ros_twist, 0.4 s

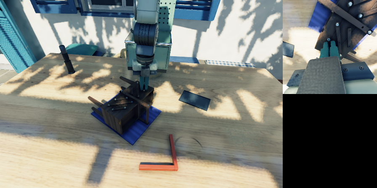R 347 12 134, 2 -1 -100, 20 -98 1, 8. Camera 816 61 502, -74 -9 -66, -14 99 1

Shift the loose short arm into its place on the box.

twist: {linear: {x: 0.000, y: 0.000, z: -0.008}, angular: {x: 0.00, y: 0.00, z: 0.00}}
gripper: {position: 0.006}
